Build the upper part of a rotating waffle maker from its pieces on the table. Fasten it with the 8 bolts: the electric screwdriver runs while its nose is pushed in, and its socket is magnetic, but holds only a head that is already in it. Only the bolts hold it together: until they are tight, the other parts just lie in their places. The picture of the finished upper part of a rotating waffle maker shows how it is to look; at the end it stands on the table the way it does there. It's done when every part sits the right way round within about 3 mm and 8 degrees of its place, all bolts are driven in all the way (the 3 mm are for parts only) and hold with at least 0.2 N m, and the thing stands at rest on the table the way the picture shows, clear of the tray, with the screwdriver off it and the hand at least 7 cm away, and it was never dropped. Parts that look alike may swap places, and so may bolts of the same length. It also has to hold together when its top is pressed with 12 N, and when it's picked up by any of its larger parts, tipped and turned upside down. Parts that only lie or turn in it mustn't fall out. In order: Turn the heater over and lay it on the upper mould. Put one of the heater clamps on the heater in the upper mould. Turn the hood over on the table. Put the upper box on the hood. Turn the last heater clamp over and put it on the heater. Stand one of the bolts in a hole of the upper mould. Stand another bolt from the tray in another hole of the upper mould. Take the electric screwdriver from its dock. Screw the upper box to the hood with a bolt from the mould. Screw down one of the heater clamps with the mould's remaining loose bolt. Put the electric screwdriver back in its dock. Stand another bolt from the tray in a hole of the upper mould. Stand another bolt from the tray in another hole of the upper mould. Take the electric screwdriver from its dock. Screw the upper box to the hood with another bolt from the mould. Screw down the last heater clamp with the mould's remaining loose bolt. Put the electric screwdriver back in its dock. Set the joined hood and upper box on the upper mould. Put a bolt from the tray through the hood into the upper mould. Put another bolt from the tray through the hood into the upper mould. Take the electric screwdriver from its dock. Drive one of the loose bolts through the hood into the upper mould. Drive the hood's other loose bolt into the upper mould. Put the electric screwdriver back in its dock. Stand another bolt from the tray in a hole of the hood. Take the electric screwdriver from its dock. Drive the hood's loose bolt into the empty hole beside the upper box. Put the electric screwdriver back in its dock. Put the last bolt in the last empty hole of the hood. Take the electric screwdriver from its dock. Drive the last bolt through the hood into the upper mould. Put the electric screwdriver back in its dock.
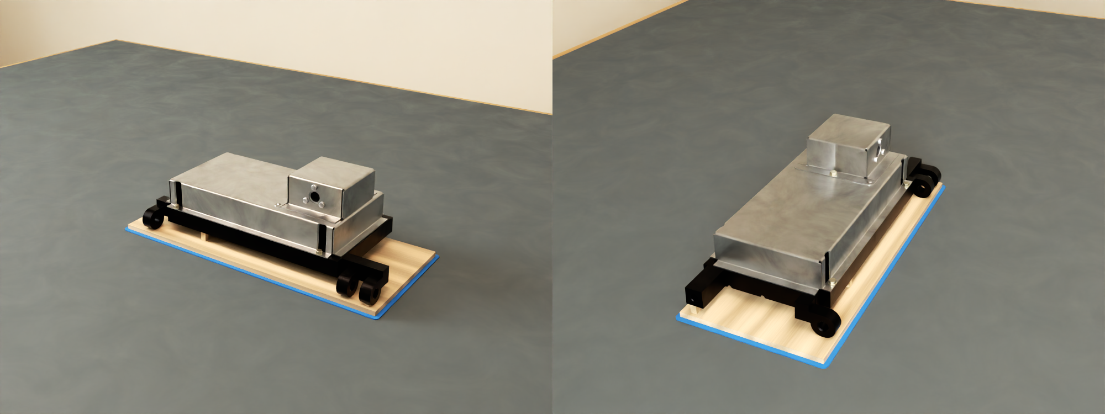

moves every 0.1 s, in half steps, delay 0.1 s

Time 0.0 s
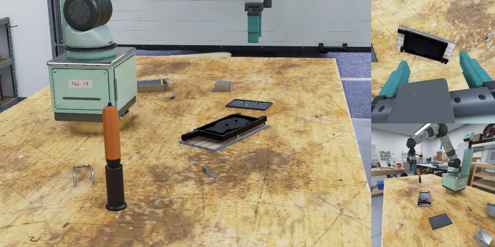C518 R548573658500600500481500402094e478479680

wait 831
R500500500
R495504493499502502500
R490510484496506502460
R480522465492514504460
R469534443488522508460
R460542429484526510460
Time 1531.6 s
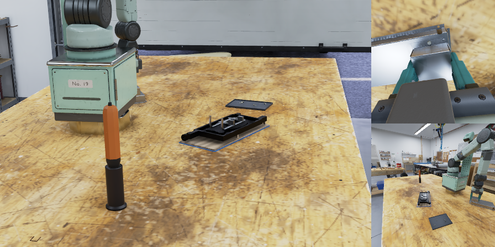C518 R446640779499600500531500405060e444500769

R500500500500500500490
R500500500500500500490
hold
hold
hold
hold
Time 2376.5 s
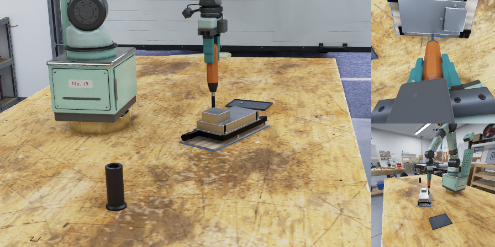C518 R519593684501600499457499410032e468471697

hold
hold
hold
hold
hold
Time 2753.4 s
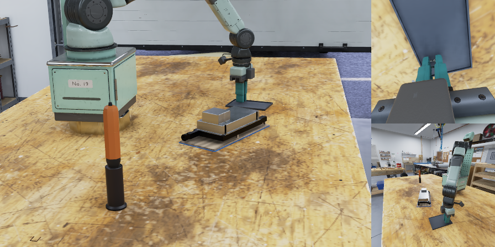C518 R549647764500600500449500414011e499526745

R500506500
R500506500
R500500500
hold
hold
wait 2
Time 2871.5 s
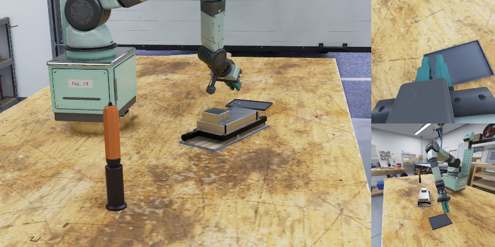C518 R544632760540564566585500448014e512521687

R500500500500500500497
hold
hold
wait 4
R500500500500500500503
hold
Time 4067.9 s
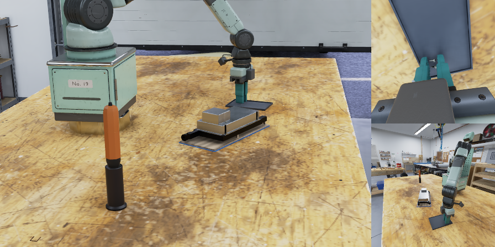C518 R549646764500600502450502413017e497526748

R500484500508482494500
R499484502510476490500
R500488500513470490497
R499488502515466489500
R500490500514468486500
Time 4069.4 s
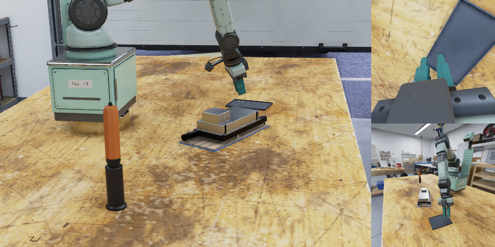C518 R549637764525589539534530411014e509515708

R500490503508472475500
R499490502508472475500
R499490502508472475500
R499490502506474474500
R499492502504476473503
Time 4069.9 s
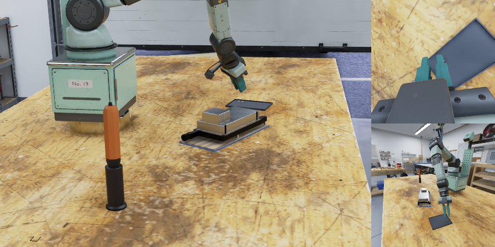C518 R549634765534578552564522426014e511518696

R497490503504476473500
R496488505506474471500
R497490503506476471497
R497496503503480474500
R499498504502482476500
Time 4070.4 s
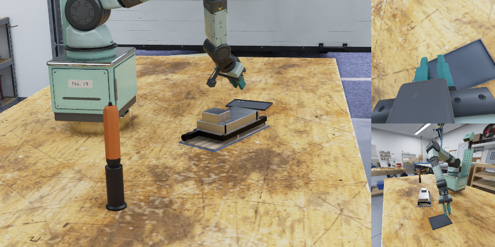C518 R548632766540568562580507440014e512522689

R499500504501488483500
R499504502502492488500
hold
hold
R500500500500500500503
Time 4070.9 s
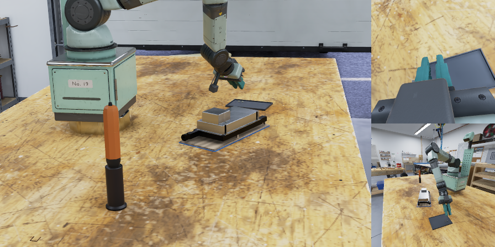C518 R548632766542563565584500446014e513525688

R500500500
R500500500500500500497
hold
hold
hold
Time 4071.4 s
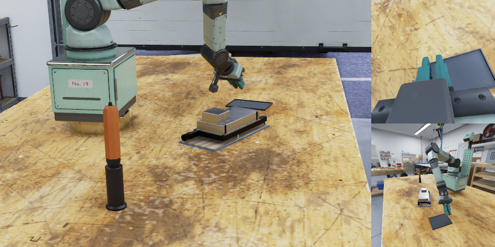C518 R548632766542563565584500446012e513525688

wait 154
R500496500500502503500
R501492498501504506500
R501492498498508512500
R501494498498514519500
R501498498498518524500
R502504494497522529500
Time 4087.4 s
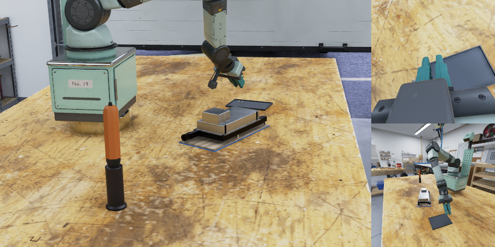C518 R548631766539569561578510438012e512521689

R504506495496524530500
R503506497496526530500
R503508497494526529500
R503508497494528529500
R500508497494528526500
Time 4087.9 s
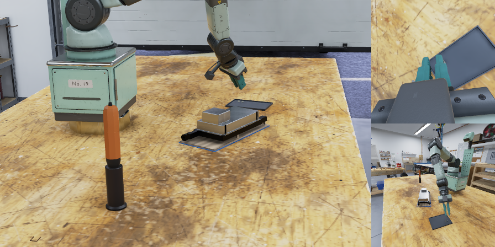C518 R549633765532581550557526422012e510516697

R500508497494530526500
R500508497492530525500
R501508498492530525505
R501508498491530524500
R501510498489530522500
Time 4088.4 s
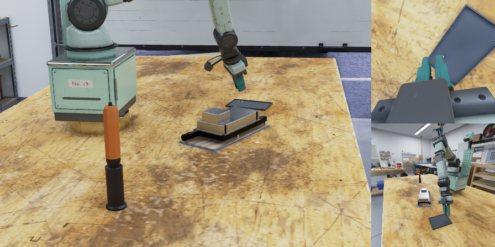C518 R549635764524590537526530408017e507512711

R502508501491530521500
R503508500491532521500
R501508498489532520500
R498508499488532518500
R500508497489532517500
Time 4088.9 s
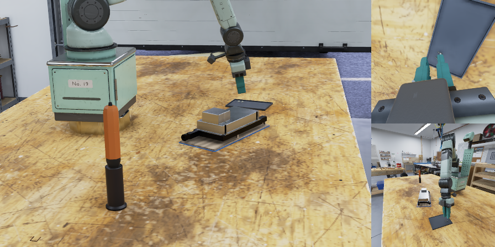C518 R549637764516596524497525403017e502512728

R501508498489534517500
R501510498486534517500
R500510500486534514500
R500510500485534511500
R500512500485532511500
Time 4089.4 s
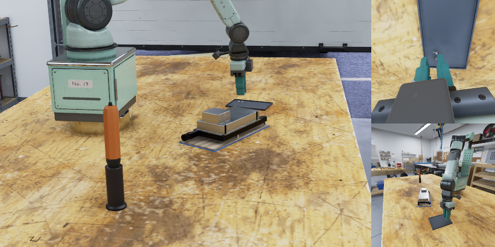C518 R549640764506599508462510408017e497518743

R500516500488528511500
R500520500491522508500
R500520500493512505500
R500516500496506502500
hold
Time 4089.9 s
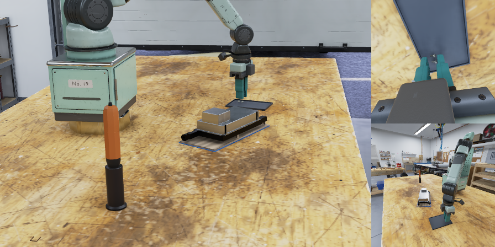C518 R549644764500600501447500415017e496525750

hold
hold
hold
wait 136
R500502500500496500500
R499504502497492500500
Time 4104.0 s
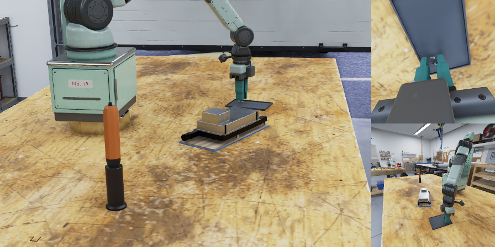C518 R549645764500600500447500415017e496525750

R499506502497490500500
R499506502
R500508500
R500510500
R500510500
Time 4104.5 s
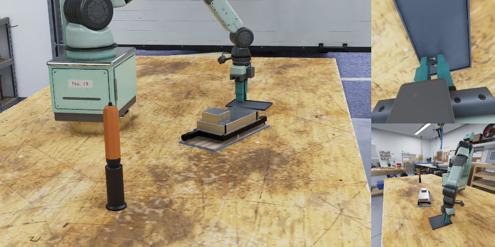C518 R549646764500600499451499413017e496527750

R500508500
R500506500
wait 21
R500500500
hold
hold
hold
hold
hold
hold
hold
hold
hold
hold
hold
hold
hold
hold
hold
hold
hold
hold
hold
hold
R500502500502502501500
hold
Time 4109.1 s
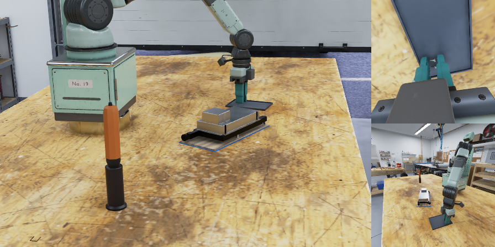C518 R549647764500600499450499413017e497528750

hold
hold
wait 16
R501502498500500500497
hold
hold
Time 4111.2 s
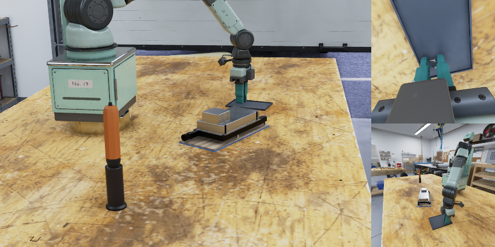C518 R549647764500600500450500413017e497528750

R500502500498500499497
hold
R500502500500500500497
hold
hold
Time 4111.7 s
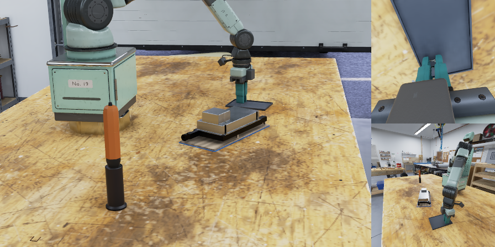C518 R549647764500600500450500413011e497528750

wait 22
R500500500
R500498500
R498492496
R495486491
R491484482500502500500
R488490474501502498500
R487498471503502500500
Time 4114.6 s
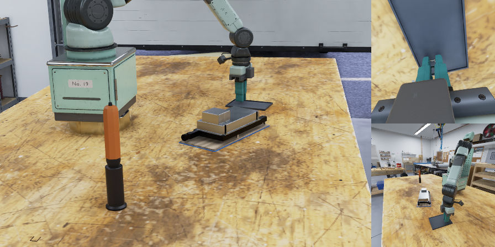C518 R548645761500600500449500414011e496524748

R489504478
R493506486500502500500
R495504493
hold
hold
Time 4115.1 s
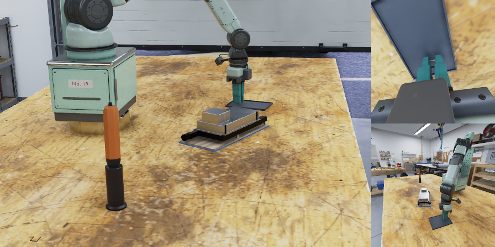C518 R546646757500600500448501414011e497522746

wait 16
R500502500
R502504501
R502506501
R501506498
R501506498
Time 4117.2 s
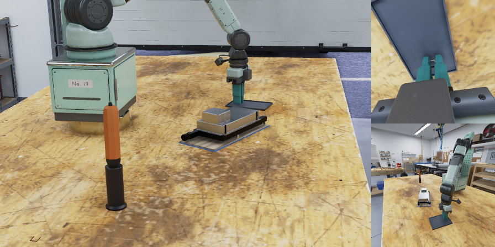C518 R546647757500600500448501414011e497523746

R500506500
hold
R500502500
R500502500
hold
R500500500
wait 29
R500500500500500500506
hold
hold
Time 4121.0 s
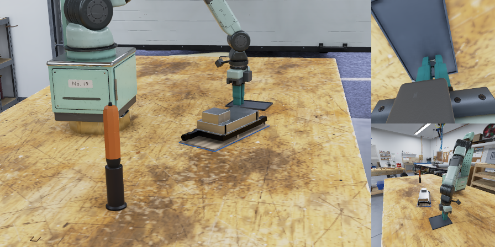C518 R546647757500600500448501414016e497524746

hold
hold
hold
hold
hold
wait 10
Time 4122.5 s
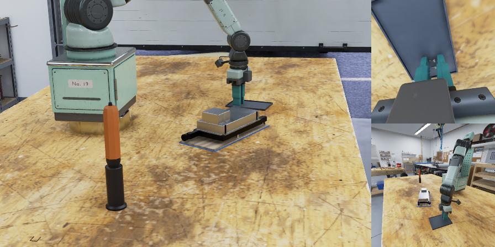C518 R546647757500600500448501414017e497524746

hold
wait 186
R500496500
R500492500500496500500
R500488500500488500500
R500486500500480500500
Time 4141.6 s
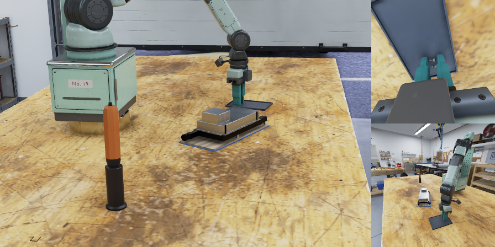C518 R546646757500600500450501413017e497523746

R502486501500472500500
R500490503500464500497
R500494503500460500500
R499496502500460500500
R499496502500460500500
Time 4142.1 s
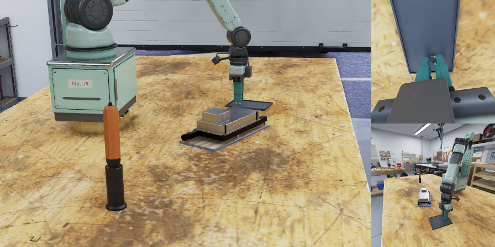C518 R546644758500600501481501402014e498520743

R500494500500460500500
R500494503500460500500
R499496502500460500500
R497496503500460500503
R499496502500460500500
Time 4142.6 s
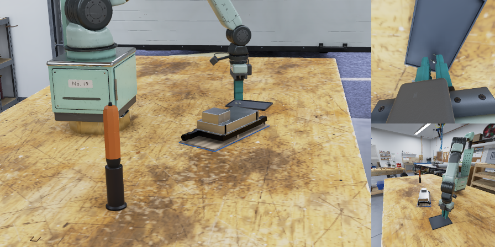C518 R546642758500600501518500402016e499519740

R499496502500460500497
R499496502500460500500
R499496504500460500500
R499496504500460500500
R499496504500460500500
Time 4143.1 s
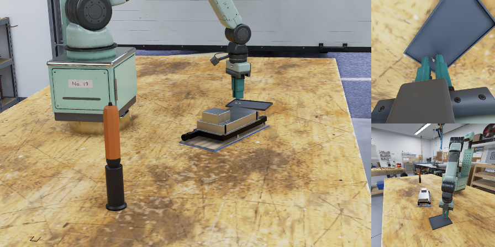C518 R545642759500600501549500413013e501518737

R497498503500462500500
R499498504500460500500
R499500504500462500500
R499506504500466500503
R497514503498472499500
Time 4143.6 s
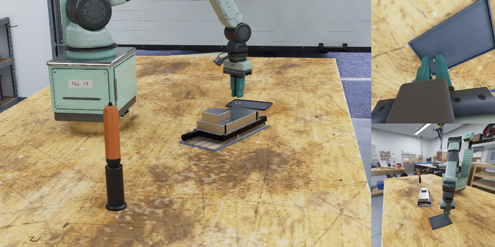C518 R545641760500600501576500435013e502518734

R497518503500482500500
R499518502500490500497
hold
R500504500
hold
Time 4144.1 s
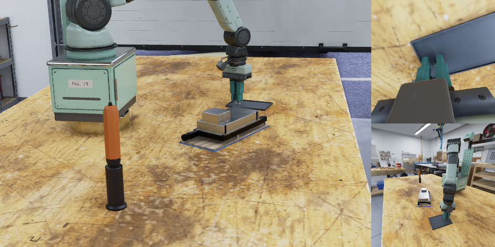C518 R545645760500600500583500445013e503520735

hold
hold
R500500500500500500503
hold
hold
R500500500500500500497
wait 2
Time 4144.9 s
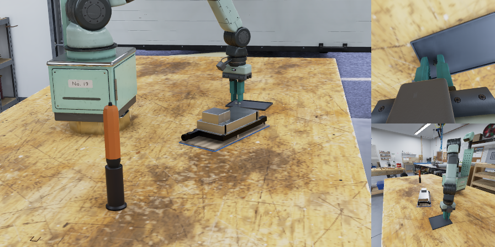C518 R545645760500600500583500445016e503521735

hold
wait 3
R500500500500500500503
hold
hold
R500500500500500500497
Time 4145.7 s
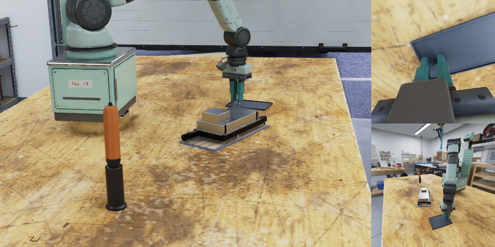C518 R545645760500600500583500445016e503521735

hold
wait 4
R500500500500500500503
hold
hold
R500500500500500500497
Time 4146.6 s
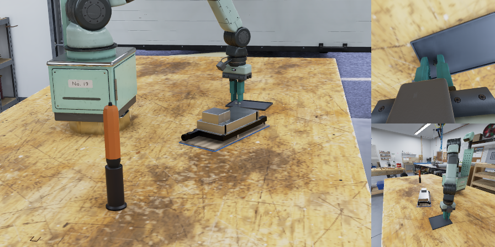C518 R545645760500600500583500445016e503521735

hold
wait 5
R500500500500500500503
hold
hold
R500500500500500500497
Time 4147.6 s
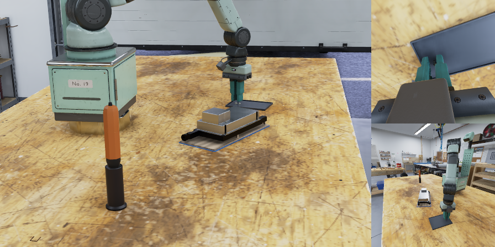C518 R545645760500600500583500445016e503521735

hold
hold
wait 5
R500500500500500500503
hold
hold
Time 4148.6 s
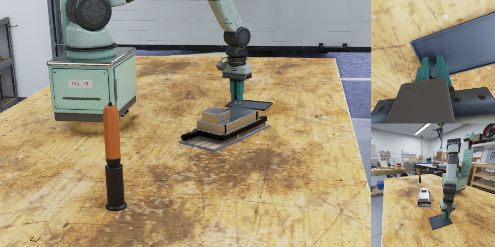C518 R545645760500600500583500445013e503521735

R500500500500500500497
hold
hold
hold
hold
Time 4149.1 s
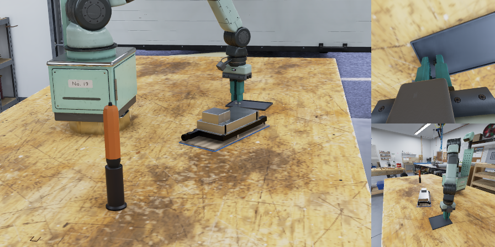C518 R545645760500600500583500445013e503521735

hold
hold
R500500500500500500503
hold
R500500500500500500497
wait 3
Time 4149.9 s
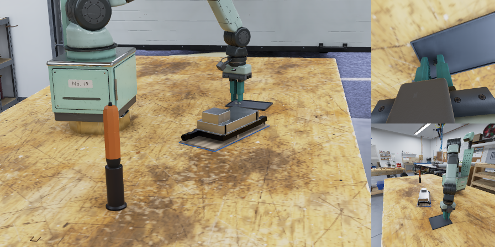C518 R545645760500600500583500445013e503521735

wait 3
R500500500500500500503
hold
hold
R500500500500500500497
hold
hold
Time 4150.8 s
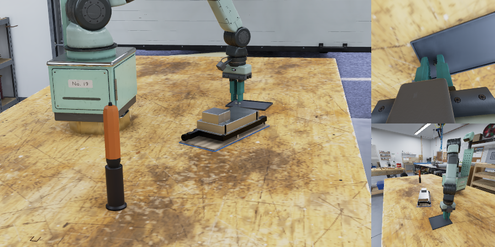C518 R545645760500600500583500445013e503521735

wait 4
R500500500500500500503
hold
hold
R500500500500500500497
hold
